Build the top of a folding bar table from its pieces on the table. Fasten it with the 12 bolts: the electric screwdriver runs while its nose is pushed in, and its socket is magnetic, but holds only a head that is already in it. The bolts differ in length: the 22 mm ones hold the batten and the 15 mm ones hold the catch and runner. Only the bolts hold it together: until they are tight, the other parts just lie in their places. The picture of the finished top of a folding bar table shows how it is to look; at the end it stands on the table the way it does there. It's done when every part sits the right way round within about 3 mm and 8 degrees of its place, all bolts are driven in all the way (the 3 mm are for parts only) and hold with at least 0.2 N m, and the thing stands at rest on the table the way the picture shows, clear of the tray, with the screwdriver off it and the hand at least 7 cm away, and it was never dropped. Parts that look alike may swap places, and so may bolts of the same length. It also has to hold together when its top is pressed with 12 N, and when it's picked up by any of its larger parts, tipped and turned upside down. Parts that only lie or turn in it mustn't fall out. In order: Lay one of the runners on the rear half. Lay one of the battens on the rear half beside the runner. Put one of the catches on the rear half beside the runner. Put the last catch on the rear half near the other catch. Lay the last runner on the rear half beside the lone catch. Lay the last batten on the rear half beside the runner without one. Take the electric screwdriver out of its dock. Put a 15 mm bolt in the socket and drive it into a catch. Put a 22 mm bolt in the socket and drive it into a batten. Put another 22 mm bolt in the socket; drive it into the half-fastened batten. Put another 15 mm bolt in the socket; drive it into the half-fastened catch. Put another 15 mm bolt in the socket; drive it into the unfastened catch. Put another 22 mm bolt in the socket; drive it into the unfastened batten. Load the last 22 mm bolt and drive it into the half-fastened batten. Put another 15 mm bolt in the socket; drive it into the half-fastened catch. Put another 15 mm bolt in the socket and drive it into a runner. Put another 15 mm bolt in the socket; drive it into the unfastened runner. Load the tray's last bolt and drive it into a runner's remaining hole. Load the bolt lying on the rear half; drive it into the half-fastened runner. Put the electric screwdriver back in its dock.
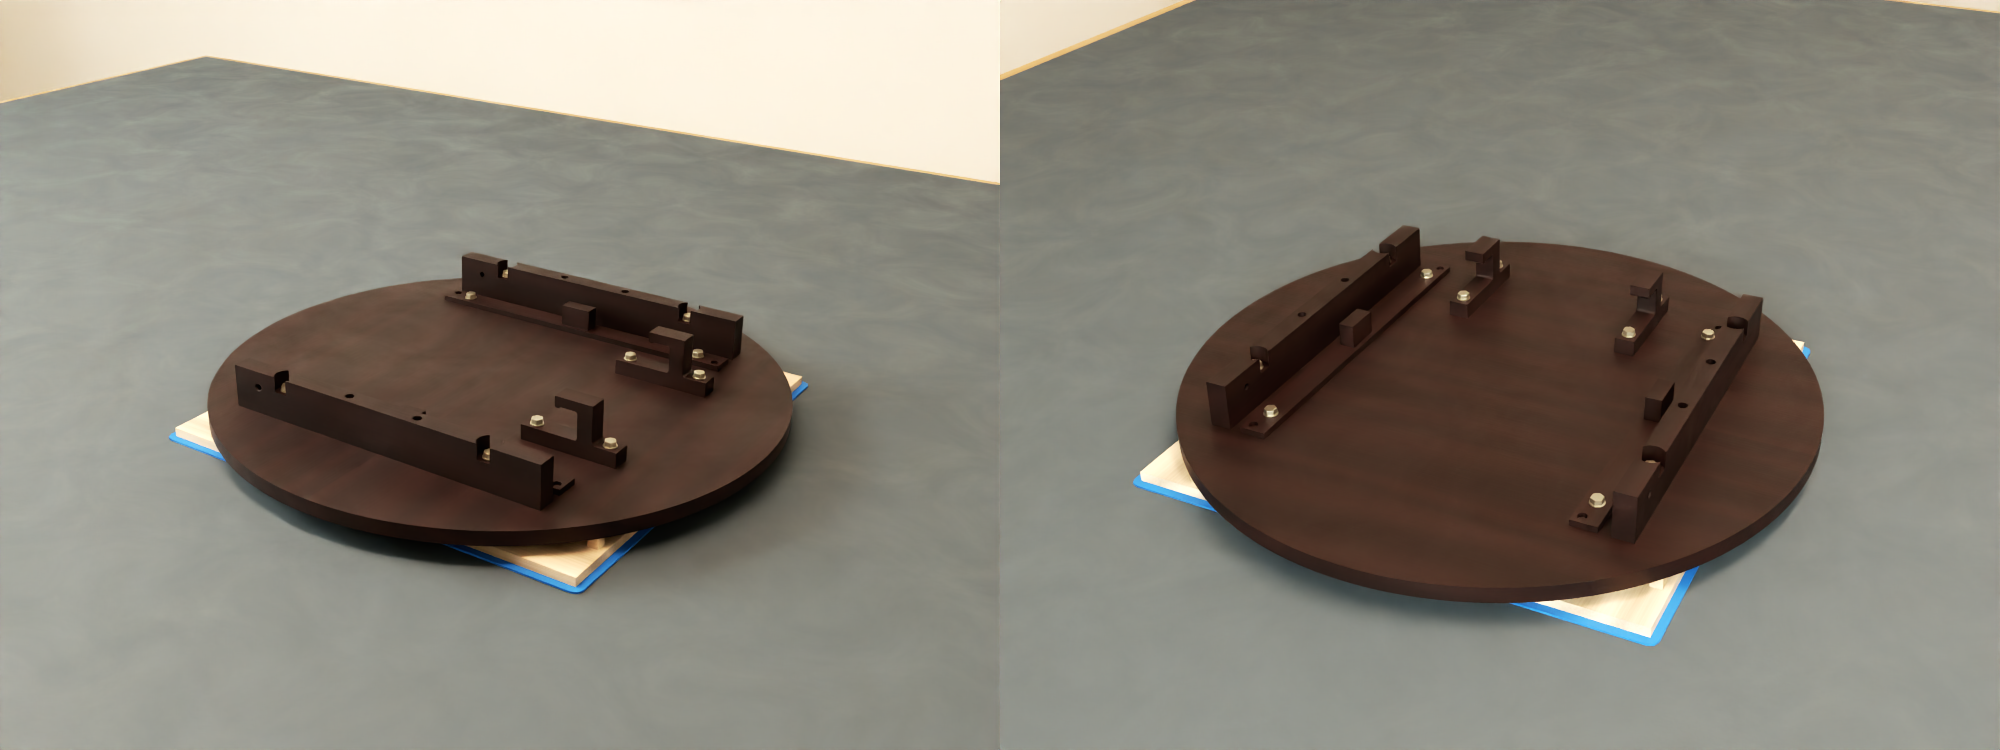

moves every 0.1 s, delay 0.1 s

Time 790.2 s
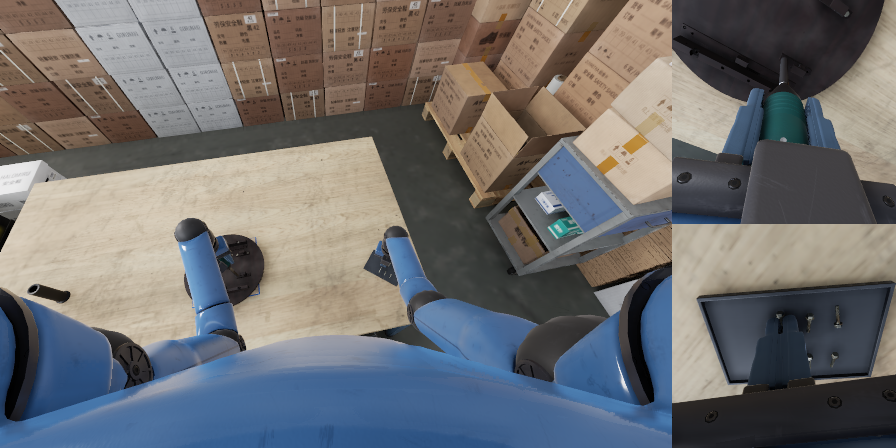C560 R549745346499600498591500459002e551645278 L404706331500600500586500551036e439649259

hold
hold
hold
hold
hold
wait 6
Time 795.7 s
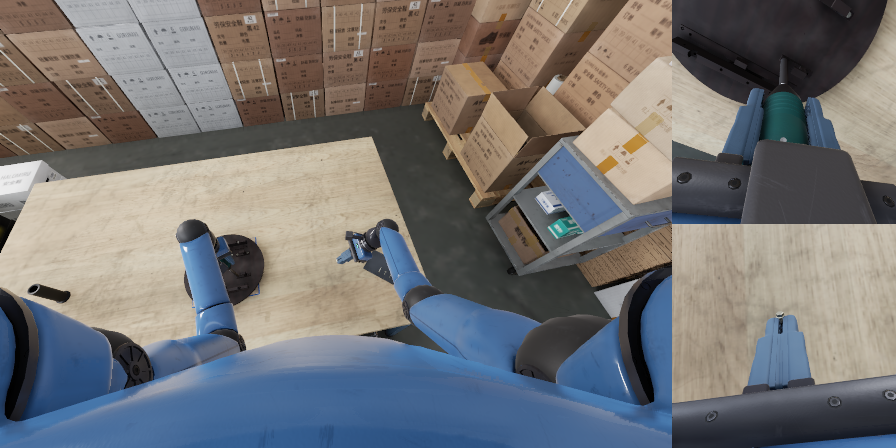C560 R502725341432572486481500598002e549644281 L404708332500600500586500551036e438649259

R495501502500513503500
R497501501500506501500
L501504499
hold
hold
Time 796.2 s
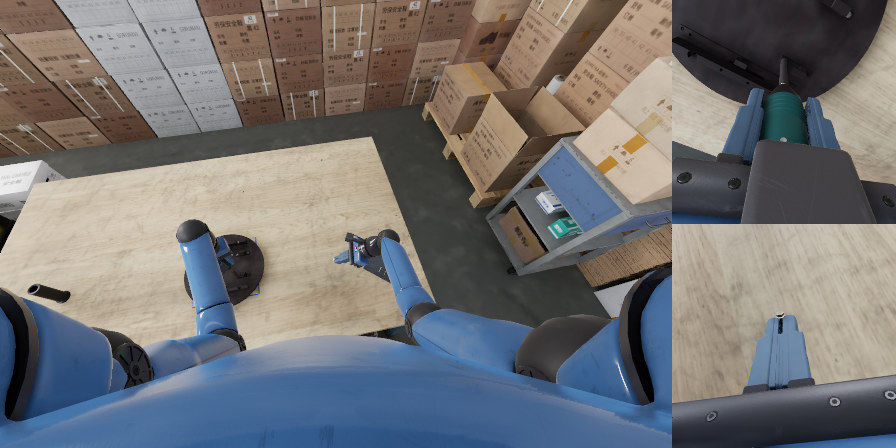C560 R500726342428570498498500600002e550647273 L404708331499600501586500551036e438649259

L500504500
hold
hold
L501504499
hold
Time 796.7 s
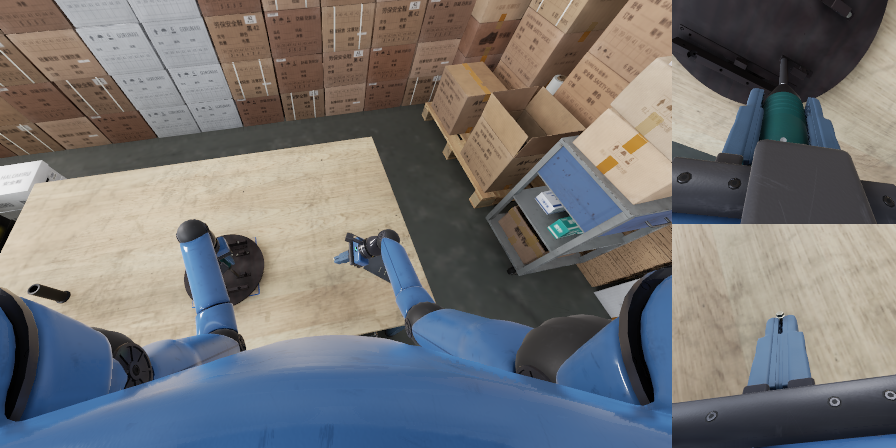C560 R500726342428570498498500600002e550647273 L404708332500600500586500551036e438649260

L500504499
hold
hold
hold
hold
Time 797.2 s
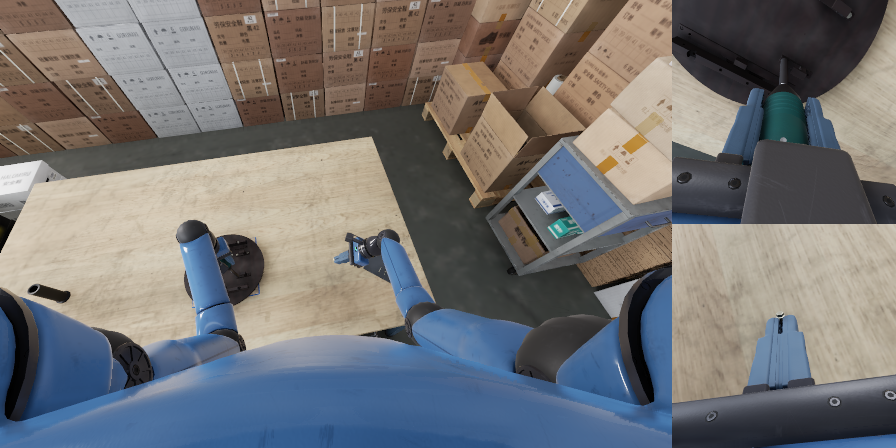C560 R500726342428570498498500600002e549647273 L404708331500600501585500552036e438649259

hold
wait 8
L501503500
L501501500
L501497500
L501493499
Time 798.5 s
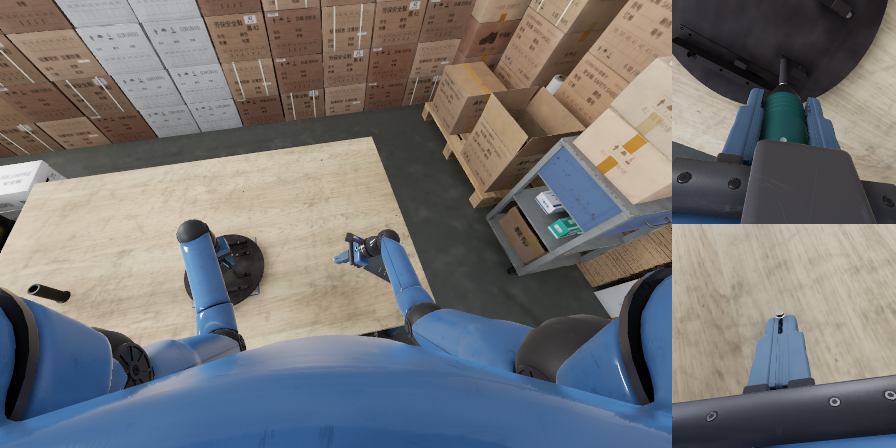C560 R500726342428570498498500600002e550647273 L404708332500600500586500551036e438649260

L504487500500500498500
L511479501500500496500
R501499499 L521479503500500495500
L535484505500500490500
L542488507500500488500
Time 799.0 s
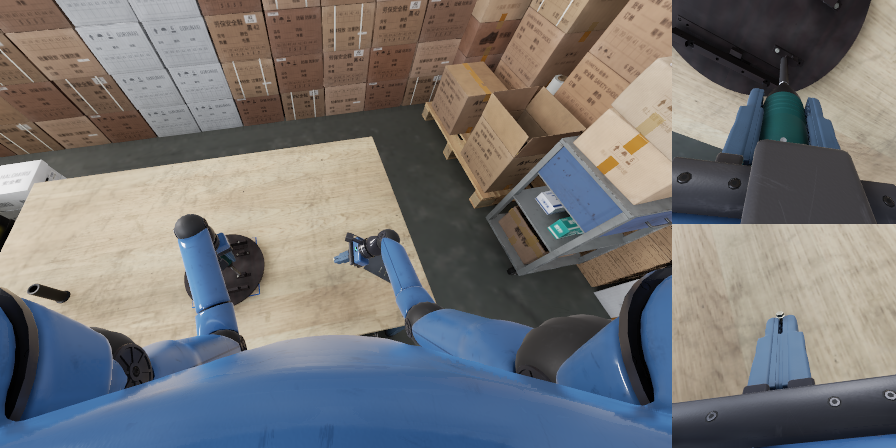C560 R500726342429570498498500600002e550647272 L411700332506600500586495551036e439649259

L545492508500500487500
L547494508501500486500
L550494508501500486500
L552493508500500485500
L552492509500500485500
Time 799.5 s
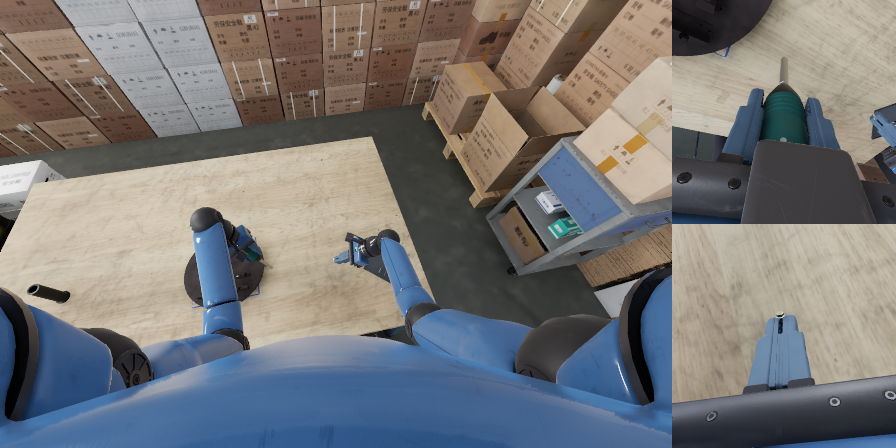C560 R500726342428570498498501600002e550647272 L434697336527596501582476551036e441649259

L552492509501500485500
L553493508501500485500
L549493507500500485500
L542493506500500487500
L533494505501499490500
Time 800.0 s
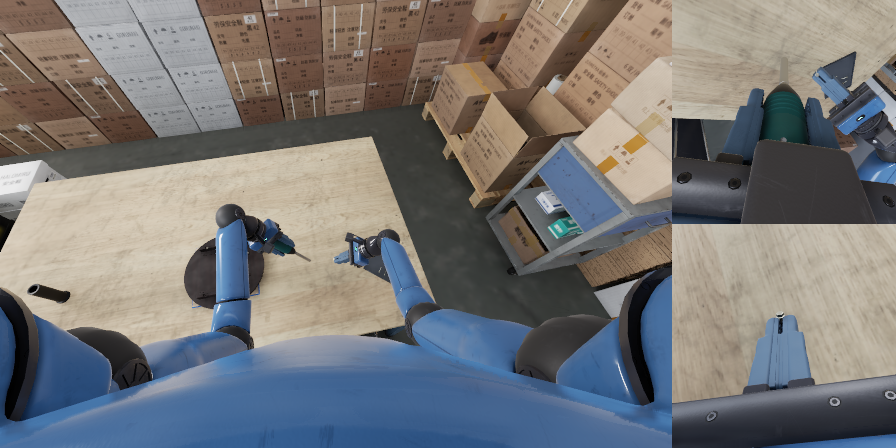C560 R500726342428570498498500600002e550647272 L462693340553585501573454551036e442649261

L523495504501499493500
L513496502500500496500
L505497501
hold
hold
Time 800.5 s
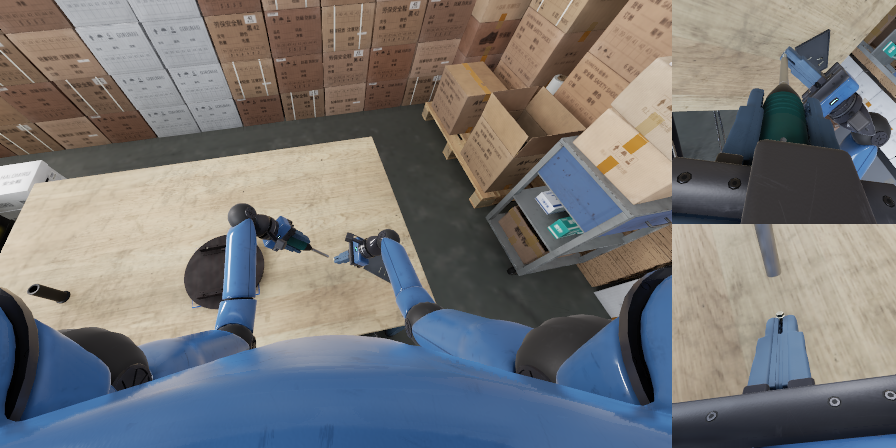C560 R500726342428570498498500600002e550647272 L473692342561579501567447551036e443649262

hold
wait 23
L502500499501501499500
L504503498502503499500
L506506498503505500500
L508507499504505500500
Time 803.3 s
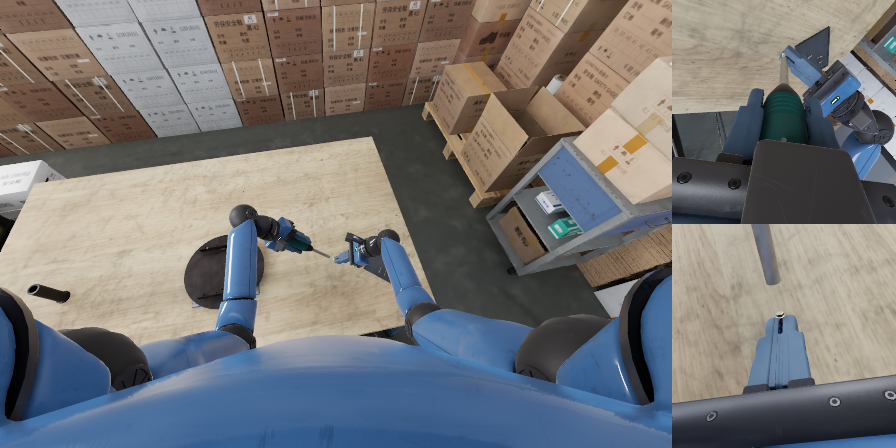C560 R500726342428570498498500600002e550647272 L474693341562578501569445548036e444649262

L508507499505505500500
L506506499505505500500
L504504500504505500500
R500499500 L503503500504506500500
L502502500504506500500
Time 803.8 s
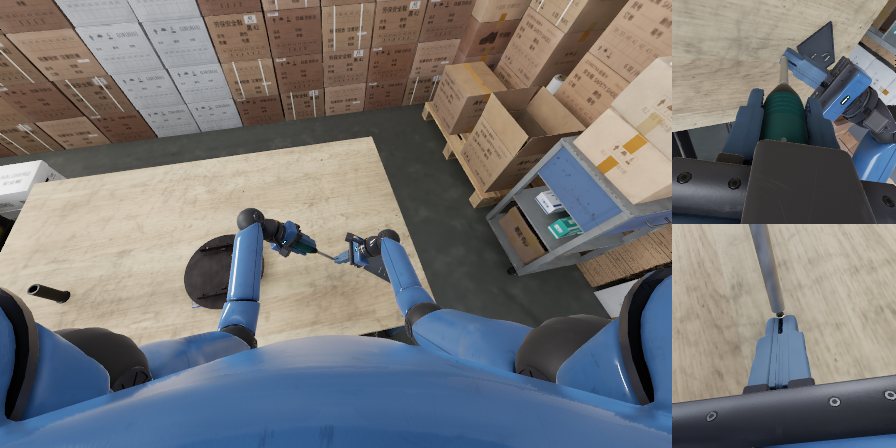C560 R500726342428570498498500600002e550647272 L477697341562579501573442536036e444649261

L502501500504505500500
L502500499506507500500
L501500499510512500500
L501500499513516500500
L501500499513517500500
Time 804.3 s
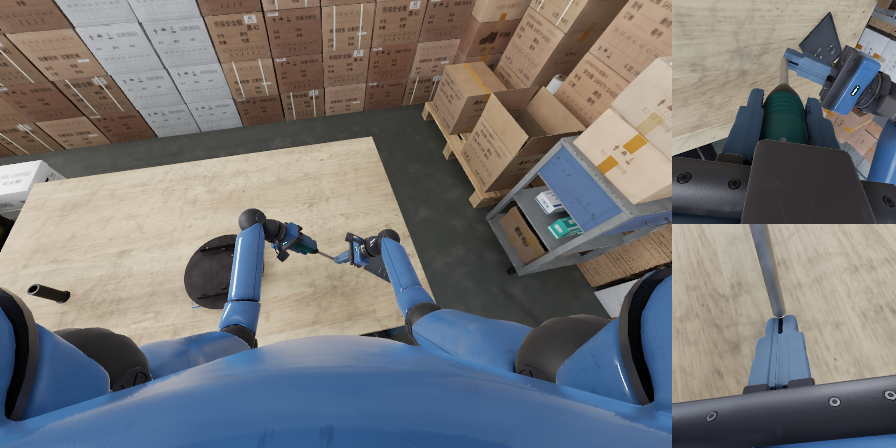C560 R500726342429570498498500600002e550647272 L478697341562579501578439515036e444649261

L501499500513518500500
L501499500514518500500
L502500499514518500500
L502500499514518500500
L501499499514518500500
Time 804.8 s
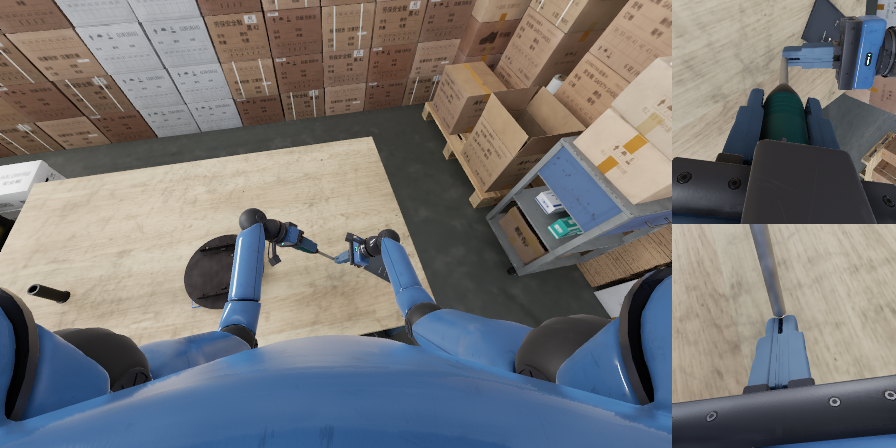C560 R500726342429570498498501600002e550647272 L478697341561579501575442468036e444649261

L501499499514517500500
L501499499513517500500
L500499499513518500500
L500499499514518500500
L501499499514518500500
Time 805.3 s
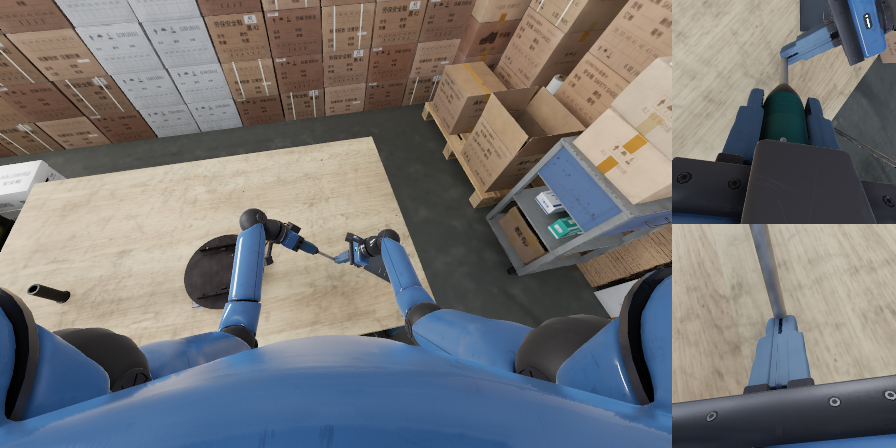C560 R500726342428570498498500600001e550647272 L478697341561579502558456431036e444649260

L501499500511515500500
L501500500506508499500
hold
hold
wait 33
R499500499500500501515
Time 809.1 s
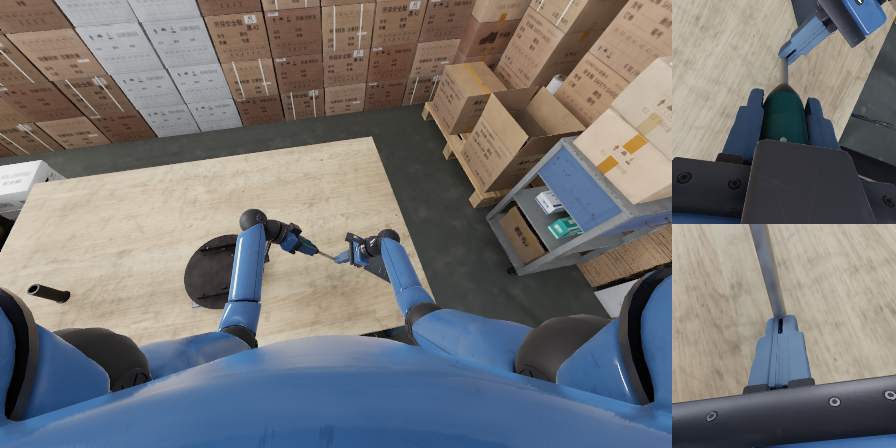C560 R500726342429570498498500600002e550647272 L478697341561579502548464420036e444649261

R499500499500500501512
L501498500
L501498500
hold
L498497500
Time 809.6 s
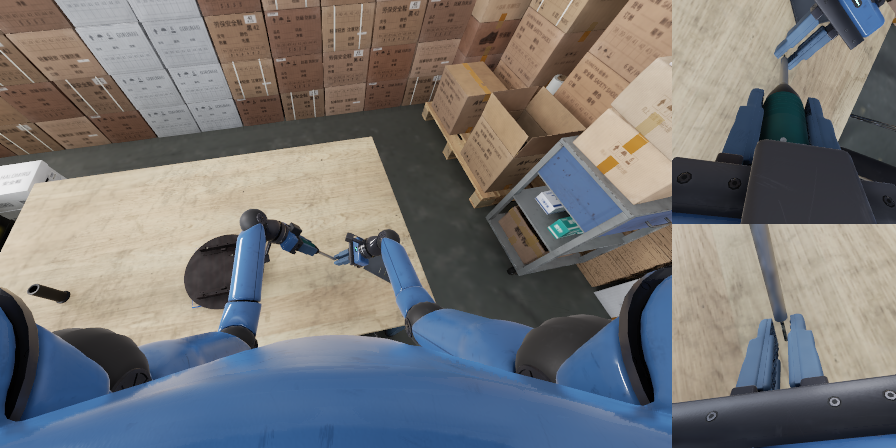C560 R500726342428569498498500600014e550647272 L479697341562579502548464420036e444649261

L496494500
L493490499
R501499500500500499500 L489488498500499501500
R506501499501496497500 L480488497499495503500
R513503497502491493520 L471490495499491504500
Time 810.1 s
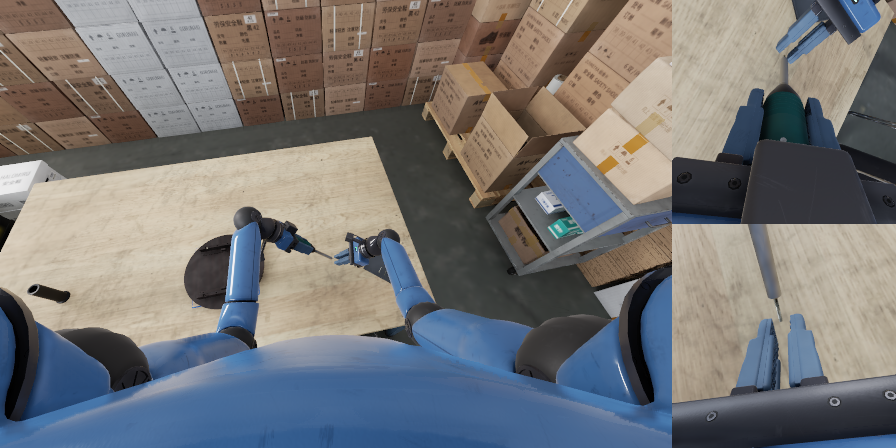C560 R500726342429570498497500600014e550647272 L474693341561579502549465421036e444649260

R525506497503484487500 L464494492499487506500
R535508496504476482500 L458498489499483507500
R544510497507470478500 L452500487498479509500
R550511498510467476500 L447501487496477510500
R551510499513468477500 L446501486495477510500
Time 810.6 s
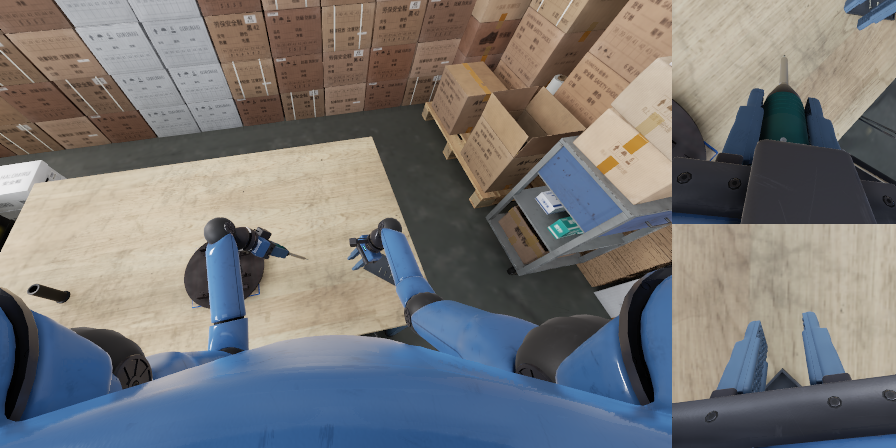C560 R518730340458589482457498590034e550645277 L452692336547587517576471441036e444650250

R548509500515469480500 L447501484495477510500
R544508501515470482500 L449501484494477509500
R540506501515473485500 L451501485494478508500
R529505501512480490500 L449501484493478508500
R518503501508488493500 L447501483492476508500
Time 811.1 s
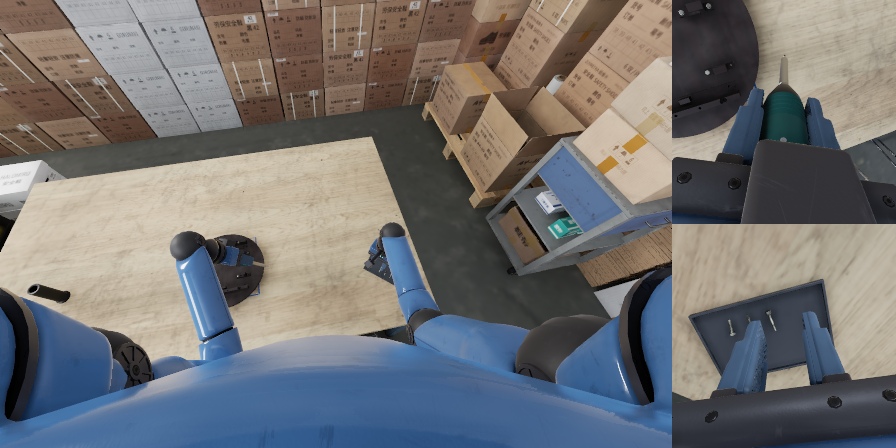C560 R543735341497600498415499552034e551648267 L420693327521595522597482486036e445651245

R509501502504494496500 L446501483491476507500
L447501482490477506500
L449500482490477505500
L451499484491478504500
R500500499 L454501484491480503500
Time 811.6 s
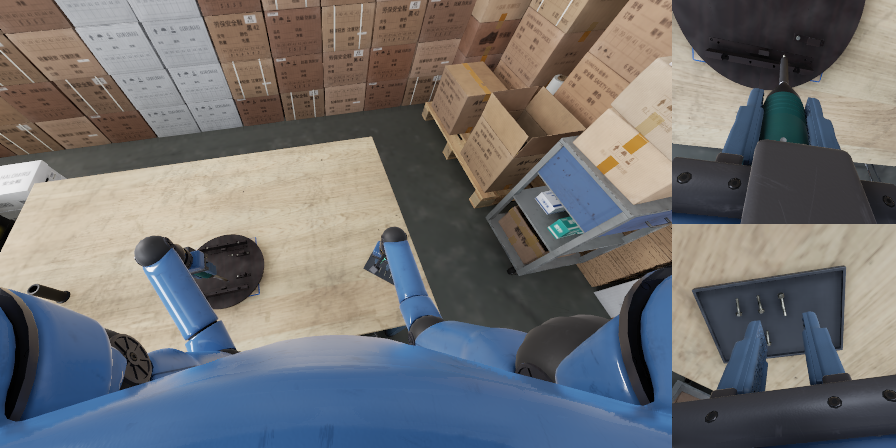C560 R545735341501600501412500548034e551649265 L395693318505599511596492527036e442650249

L459503486492482503500
L470505490494486502500
L481505494496491501500
L491504498498496501500
L498503500
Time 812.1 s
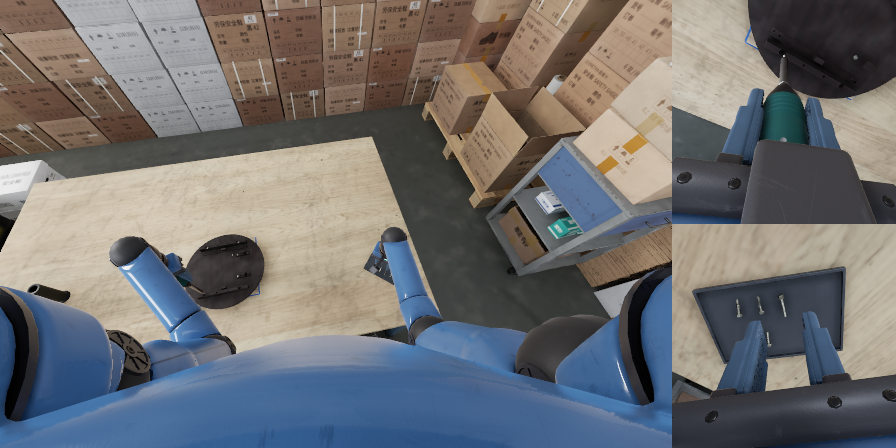C560 R545735341501600501412500548034e551649265 L378696313501600501586499551036e434649256

hold
hold
hold
hold
hold
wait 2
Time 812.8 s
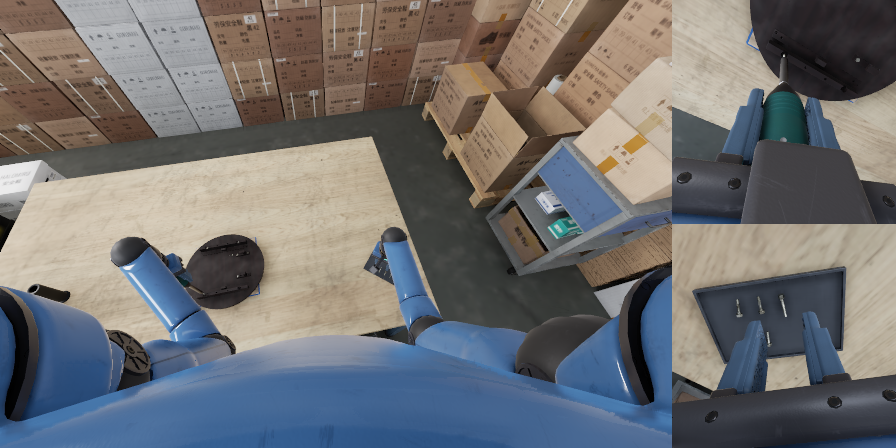C560 R545735341501600501412500548034e551649265 L378697313500600500586500551036e434649257

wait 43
R500500500500500500476
R500501500 L500500499
R500502499 L501502498
R501504499 L501503498
R501507499 L501503499
R500510500 L501503499
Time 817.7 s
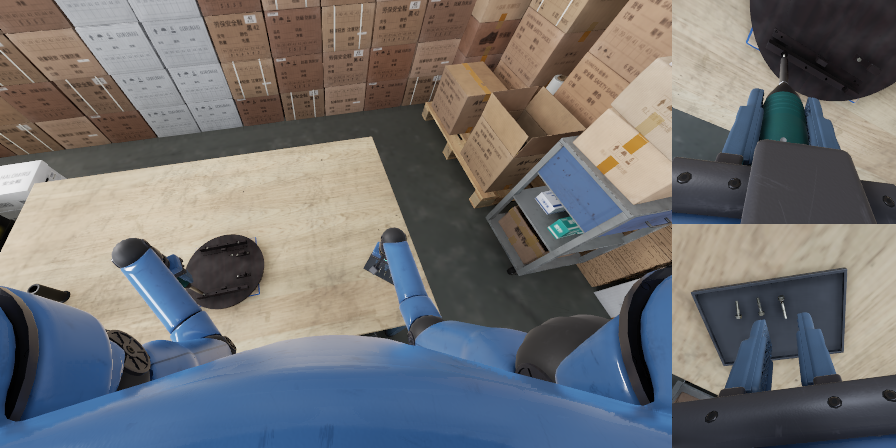C560 R545737341501600501412500548018e551649266 L378698312500600501586500551036e434649256

R500513501 L501502500
R500512500 L500502500
R500509499
R500506500 L500501500
R500503500 L500501499
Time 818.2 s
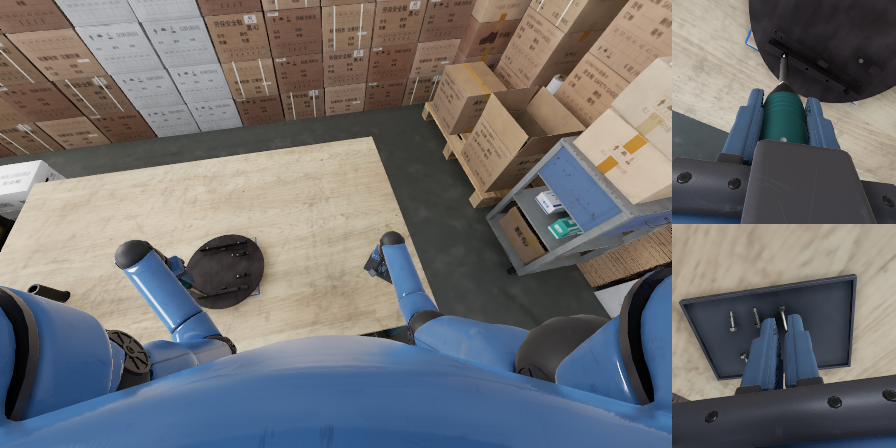C560 R545743341501600501412501548010e551648269 L378700312500600500586500551036e435649256

R500501500 L500501499
hold
L500500500
hold
hold
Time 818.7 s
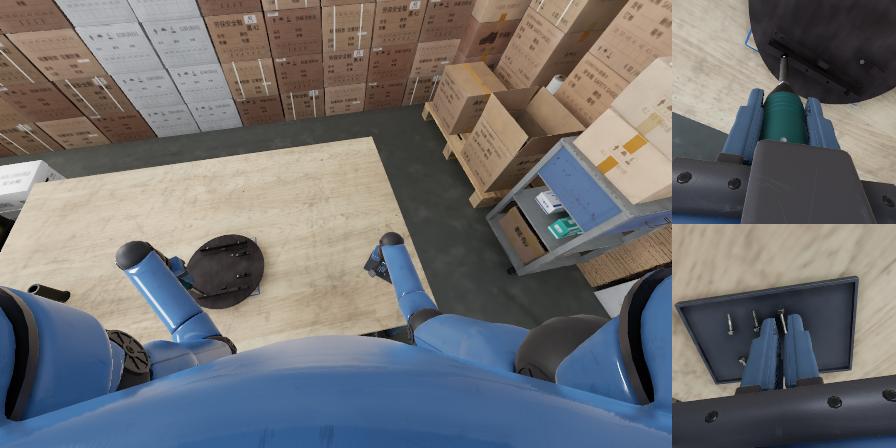C560 R545744341501600501412500548010e551648269 L378701312500600501586500551036e435649256

hold
hold
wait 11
R500502500 L501501500
R500503500 L501503500
R500503499 L500503500
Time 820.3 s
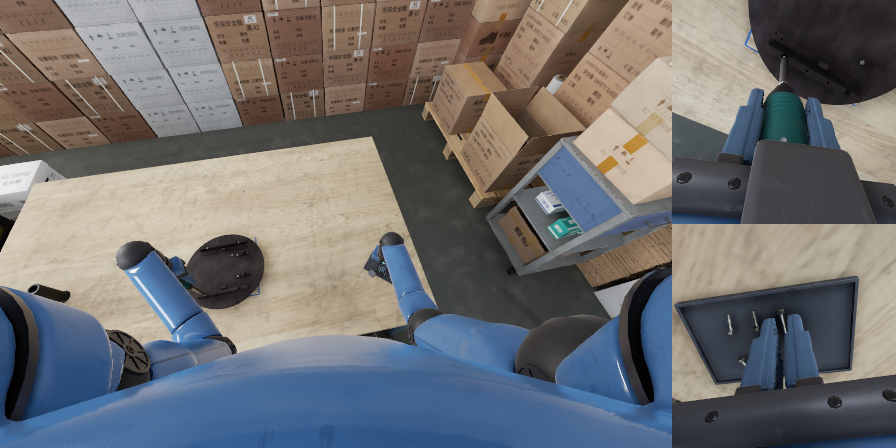C560 R545744341501600501412500548010e551648270 L378702312500600501586500551036e435649256

R501503499 L500502500
R501503500 L500501500
R500501500 L500501499
L500501499
R500500499501499500491 L501501500
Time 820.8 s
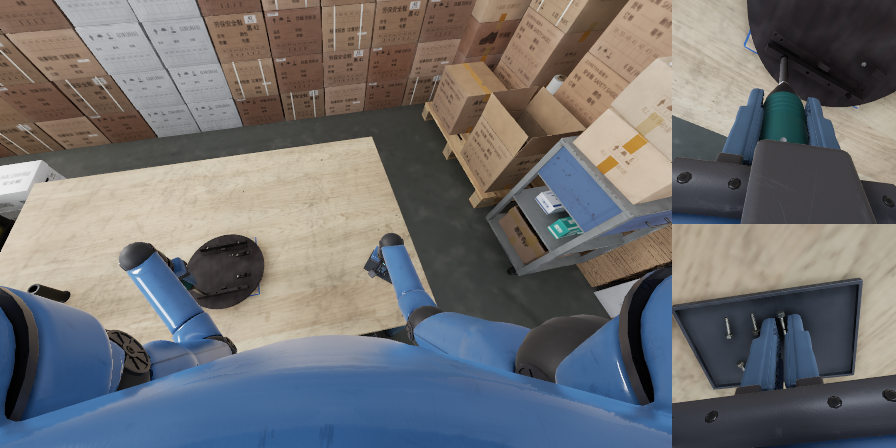C560 R545745341501600501412500548010e551648271 L378703312500600501586500551036e435649256

L501500500
R500500499500500500500
hold
hold
L500500500
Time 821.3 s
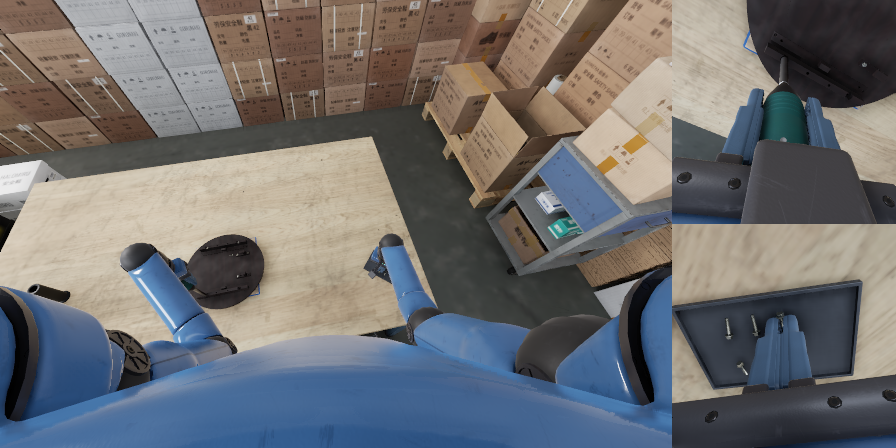C560 R545745341501600502412500547002e551648270 L378704312500600501586500551036e435649256

hold
L500499499499500500500
hold
hold
hold
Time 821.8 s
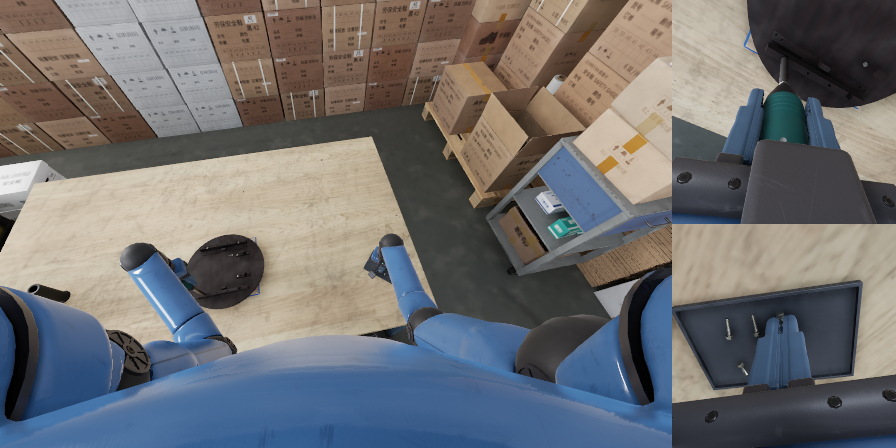C560 R545745341501600501412500547002e551648270 L378704312500600500586500551036e435649256

hold
hold
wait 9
L501498500
L501497500
L500497500
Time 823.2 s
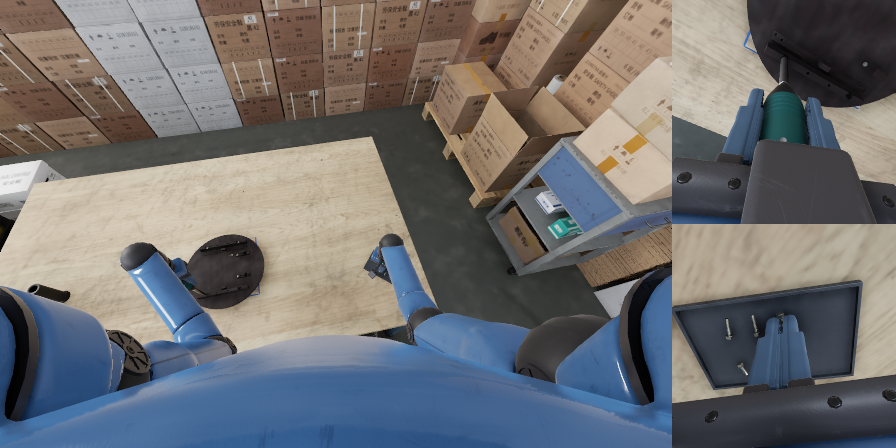C560 R545745341501600501412500547002e551648270 L378704312500600500586500551036e435649256

hold
L500500500
hold
L500500500
L500501500
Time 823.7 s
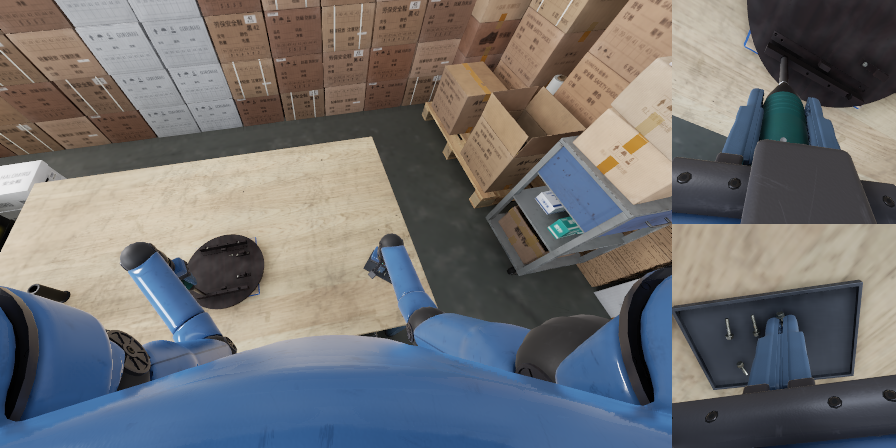C560 R545745341501600501412500547002e551648270 L378704312500600500586500551036e435649256

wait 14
L500499500
L500498500
L500497500
L500498500
hold
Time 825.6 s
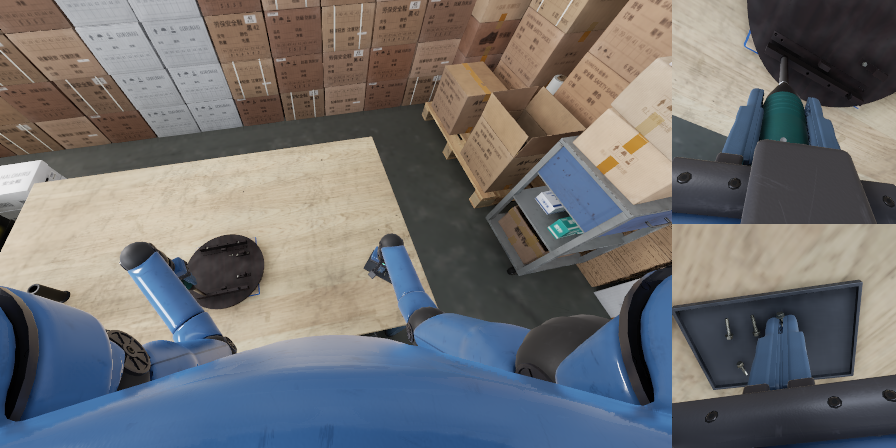C560 R545745341501600501412500547002e551648270 L378704312500600500586500551036e435649256

L501500499
hold
L500500500
hold
hold
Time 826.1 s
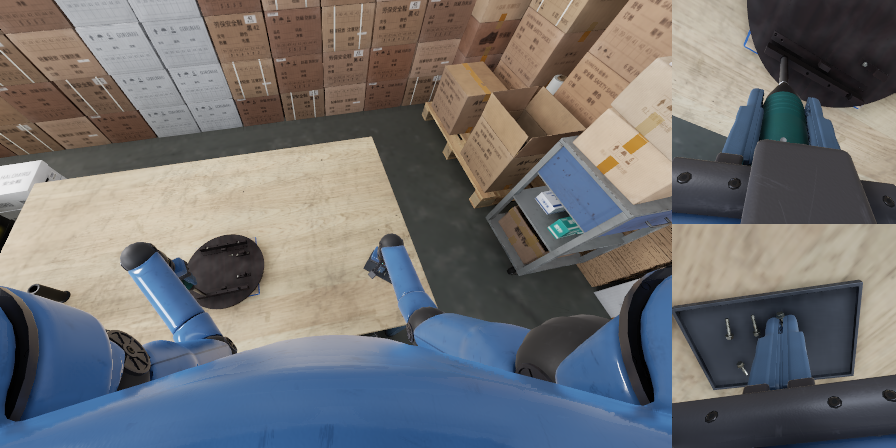C560 R545745341501600501412500547002e550648270 L378704312500600500586500551036e435649256

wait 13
L500498500
L500497500
hold
L500499500
hold
L500500500
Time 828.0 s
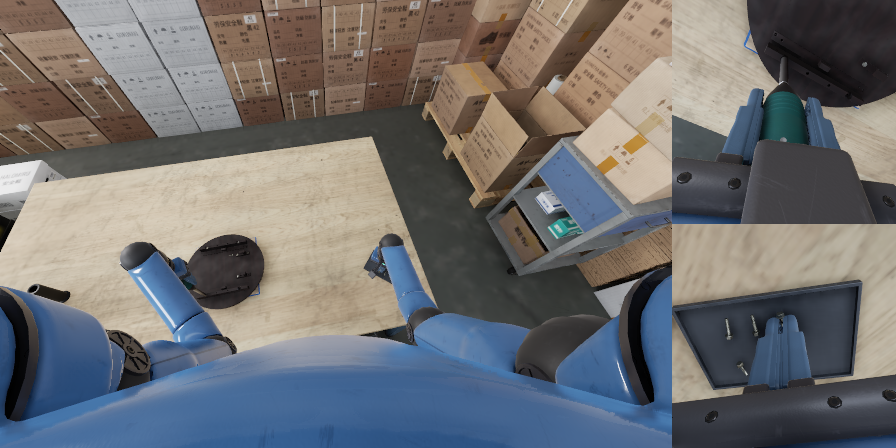C560 R545745341501600501412500547002e551648270 L378704312500600500586500551036e435649256

L500500500
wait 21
R500499500 L500501500
R500496500 L500502499
R500491500 L500504499
R499484500499501501500 L500505499
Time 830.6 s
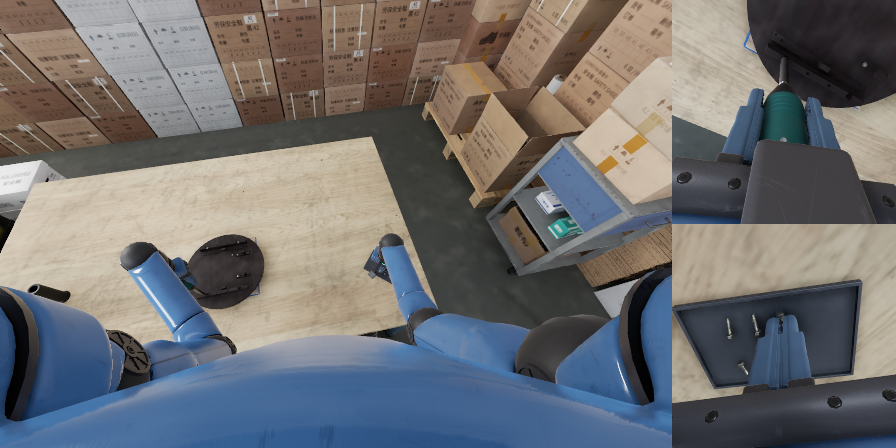C560 R545745341501600501412500547002e550648270 L378704313500600500586500551036e434649256

R495480499498504502500 L500505500
R487481499494509503500 L500505500
R477484498490515507500 L500505500
R467487499487522511500
R459489499485526515500
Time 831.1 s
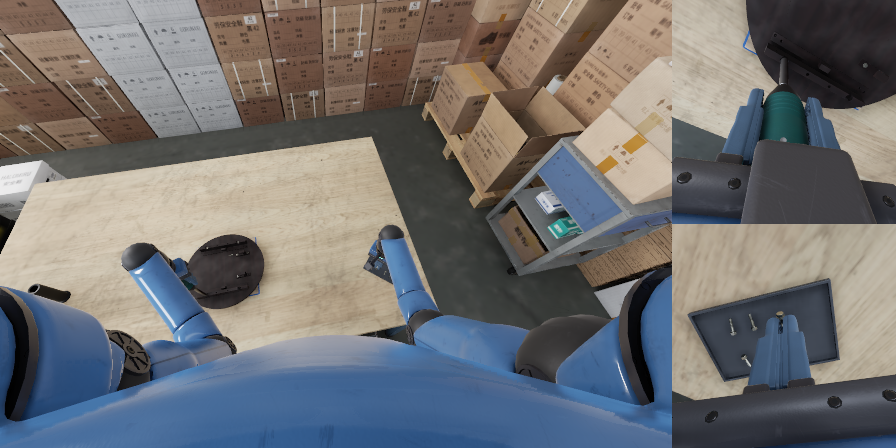C560 R539735340494600494419499559002e550648270 L378705313500600500586500551036e434649257

R455490499485529518500 L500504499
R453490500486530520500 L500504499
R452489502488531522500
R454488503491530522500
R459489504494527520500 L500504499
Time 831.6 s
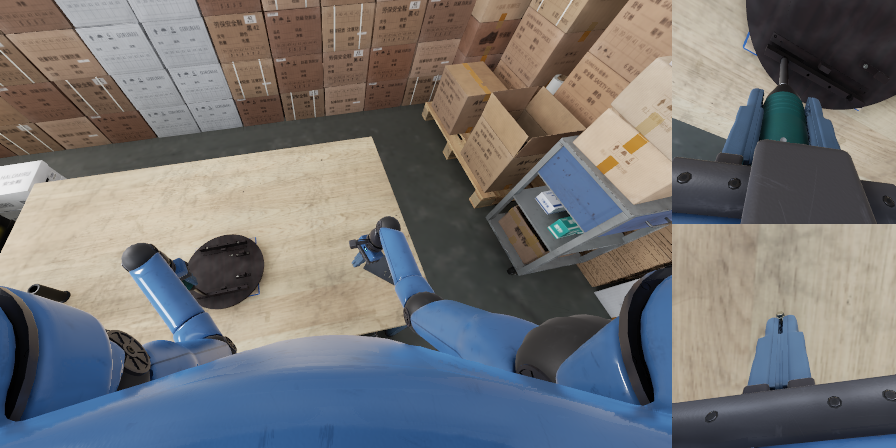C560 R515730340455587482462499592002e549645278 L378705313500600500586500551036e434649256

R466491505496523517500
R477495503498516513500
R487497502500510508500 L501504499
R494499501
R498500500500501501500 L500504499
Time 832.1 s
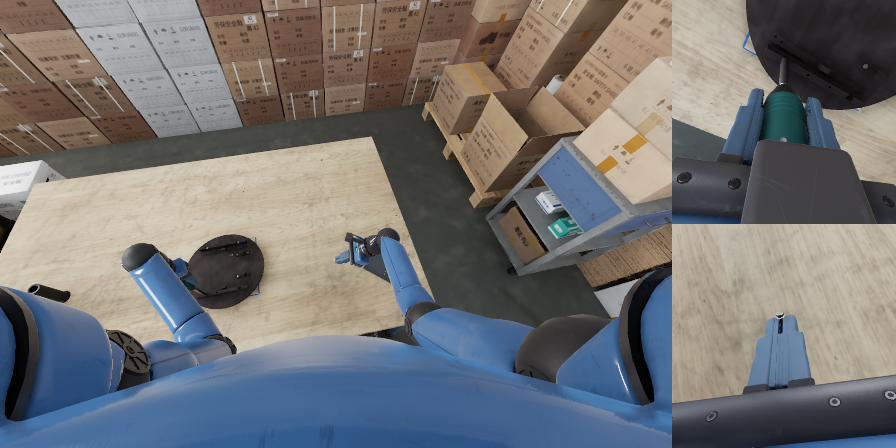C560 R500726342429570498497500600002e549647273 L378705313500600500586500551036e434649256

L500504499
hold
L500505499
hold
hold
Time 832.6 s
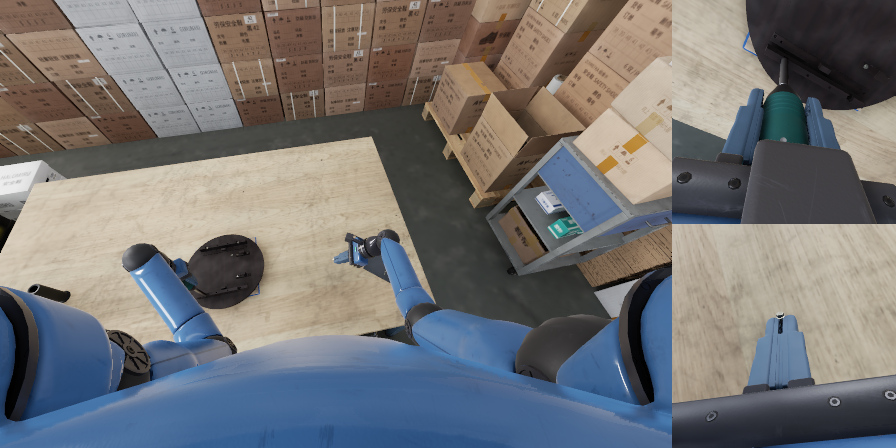C560 R499726342428570499498500600002e549647272 L378706313500600500586500551036e434649256

hold
hold
hold
hold
hold
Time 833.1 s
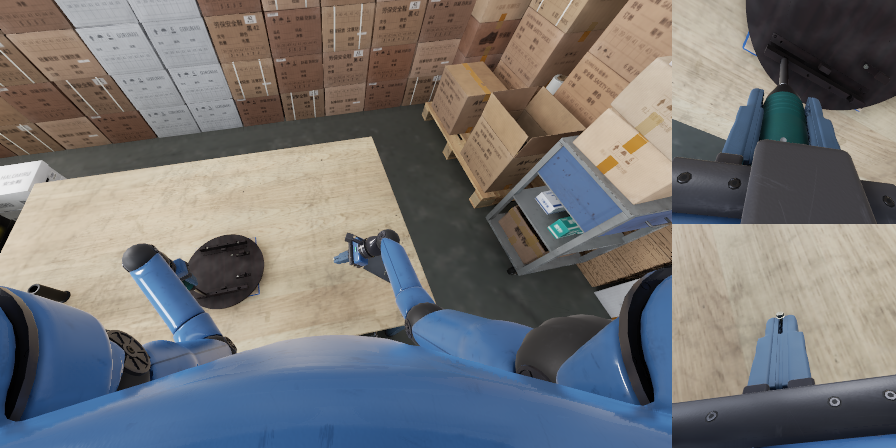C560 R499726342428570499498500600002e549647272 L378706313500600500586500551036e434649256

hold
L500504499
hold
L500504499
hold
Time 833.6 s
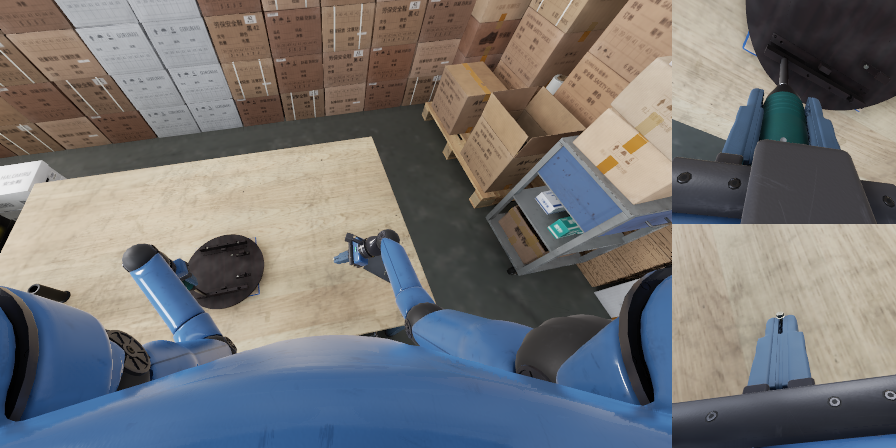C560 R499726342428570499498500600002e549647272 L378706313500600500586500551036e434649256

L500504499
hold
L500504499
hold
L500504499
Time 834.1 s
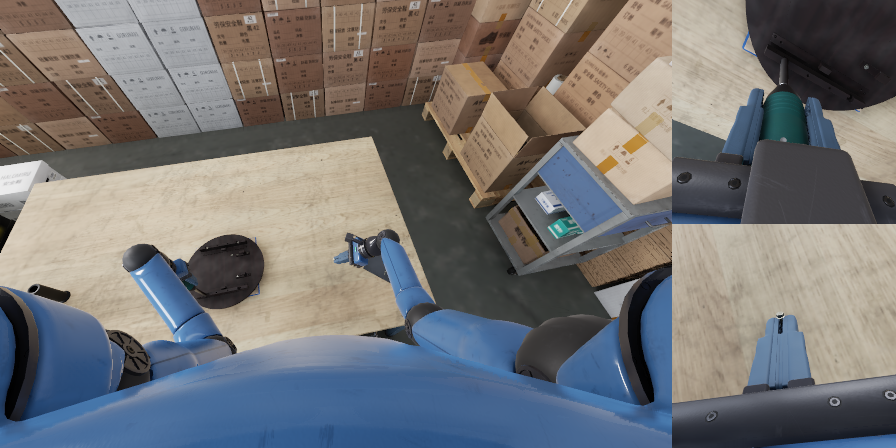C560 R499726342428570499498500600002e549647272 L378706313500600500586500551036e434649256

hold
L500504499
hold
L500505499
hold
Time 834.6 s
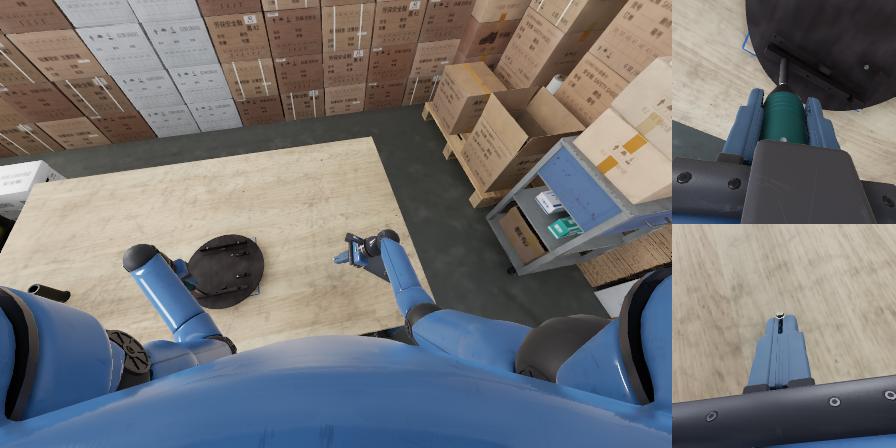C560 R499726342428570499498500600002e549647272 L378706313500600500586500551036e434649256

hold
hold
hold
hold
hold
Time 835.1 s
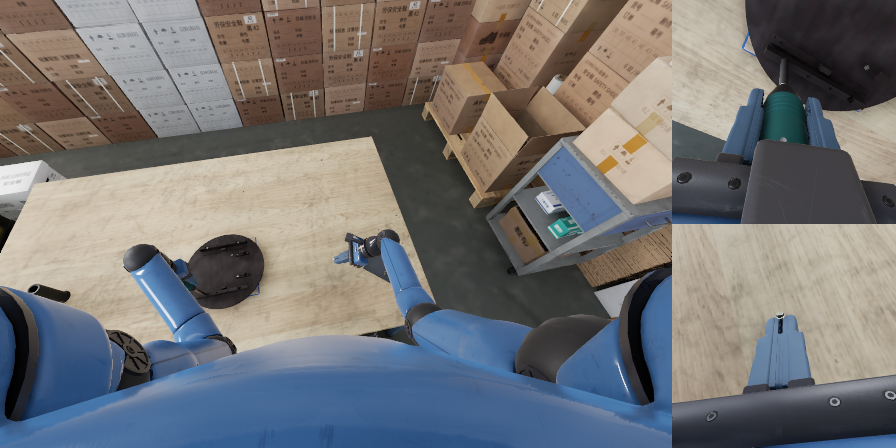C560 R499726342428570499498500600002e549647272 L378707313500600500586500551036e434649256

hold
hold
hold
hold
hold
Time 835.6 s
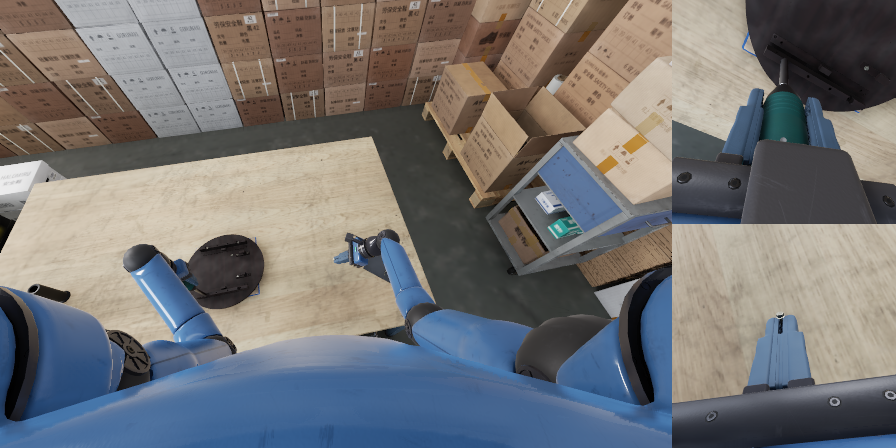C560 R499726342428570499498500600002e549647272 L378707313500600501585500552036e434649256

hold
hold
hold
hold
hold
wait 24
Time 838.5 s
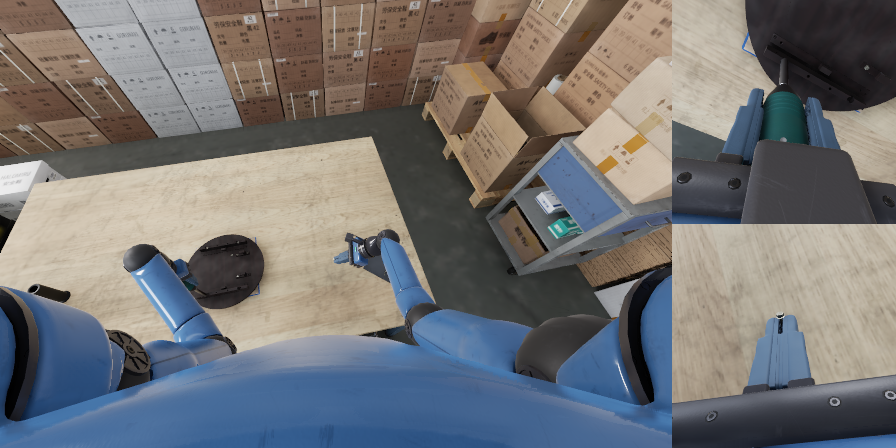C560 R499726342428570499498500600002e549647272 L378707313500600500586500551036e434649256

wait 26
L501503499
L501501499
L501497499
L501493499
L505488501500500498500
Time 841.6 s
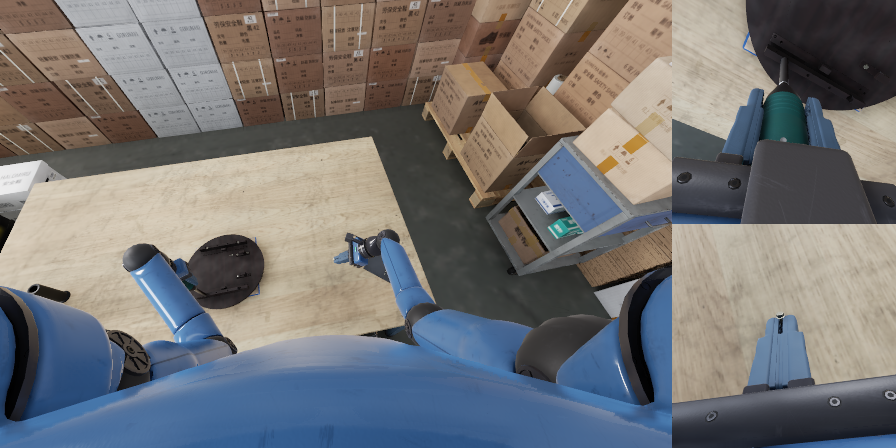C560 R500726342428570498498500600002e550647272 L378705312499600501586500551036e435650255

L514482504500500496500
L527484508500500494500
L535487511500500493500
L543491514500500492500
L549494516500500490500
